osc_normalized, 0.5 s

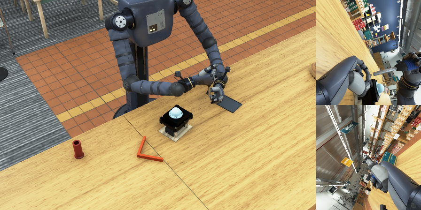R 584 9 350, -31 89 34, 95 29 11, 0, tips 68 94 79, 22 37 75, 5 29 65, -11 28 64, -28 40 74. L 589 -5 142, -3 -97 22, -97 8 22, 0, tips 18 -41 106, 19 -53 108, 7 -44 66, -10 -42 59, -22 -41 53. Base. Camera 1607 -1094 1415, -60 44 -67, 60 80 -1

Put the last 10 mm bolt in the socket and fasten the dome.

[0.000, 0.000, 0.000, 0.000, 0.000, 0.000, 1.00, 0.000, 0.000, 0.000, 0.000, 0.000, 0.000, 0.000, 0.000, 0.000, 0.000, 0.000, 0.000, 0.000, 0.000, 0.000, -0.002, -0.010, 0.032, 0.000, 0.000, 0.000, 1.00, 0.000, 0.000, 0.000, 0.000, 0.000, 0.000, 0.000, 0.000, 0.000, 0.000, 0.000, 0.000, 0.000, 0.000, 0.000, 0.000, 0.000, 0.000]
